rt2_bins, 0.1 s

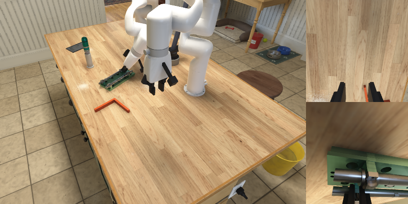R 351 -6 57, 36 -41 -84, 79 61 4, 6. L 423 501 269, 0 0 -100, 100 7 0, 34. Camera 769 1074 771, -38 -65 -66, -87 50 0

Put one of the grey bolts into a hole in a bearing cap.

0 128 128 128 128 128 128 254 128 128 128 128 128 128 157
